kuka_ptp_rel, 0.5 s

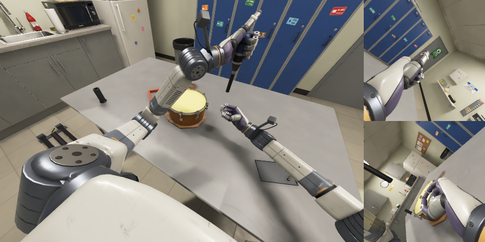R joints 57 23 -78 78 8 24 146, 575 121 167, -34 93 13, 94 34 2, 0, tips 19 41 105, 19 53 107, 6 45 63, -10 43 56, -22 42 51. L joints 48 26 -22 117 41 -45 101, 588 52 456, 25 -96 9, -95 -26 -15, 0, tips 66 -95 80, 21 -37 69, 5 -35 67, -12 -32 65, -27 -37 69. Torso joints 609. Base. Head 32 48. Camera 117 42 559, 57 36 -74, 54 -84 0

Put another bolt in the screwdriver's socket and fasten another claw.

R: GRIP(0.2)
R: SET_thumb({thumb_x -0.1, thumb_y -0.9, thumb_z 0.1})
R: SET_index({index_x 0.1, index_y 0.0, index_z -1.0})
L: PTP_REL {A1 -6.83, A2 -1.37, A3 0.63, A4 1.26, A5 -6.14, A6 2.74, A7 0.09}
